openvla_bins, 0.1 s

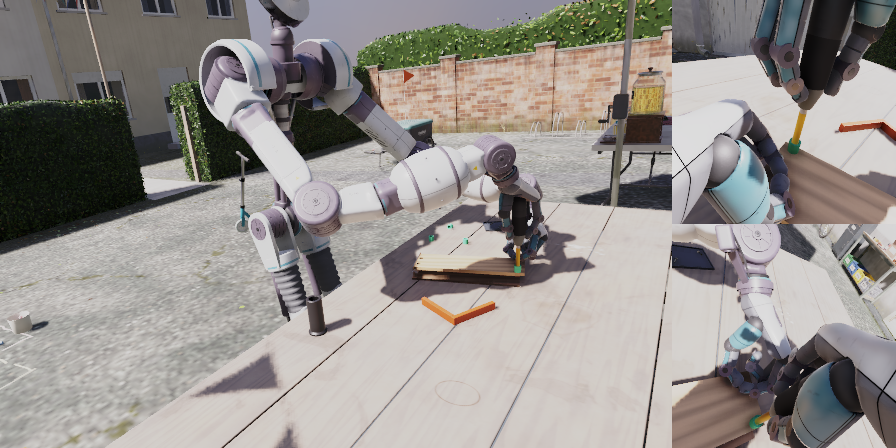R 489 23 1193, 4 96 27, 93 -14 35, 24, tips 23 36 152, 33 79 153, 8 82 153. L 515 104 1285, -51 86 2, -37 -25 89, 0, tips 24 -50 132, 28 -67 135, 9 -55 81. Base. Camera 1352, -11 -95 -31

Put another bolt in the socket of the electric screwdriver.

128 128 128 128 128 128 20 128 128 128 128 128 128 128 128 128 128 128 128 128 128 128 0 128 128 128 128 128 128 128 128 128 128 128 128
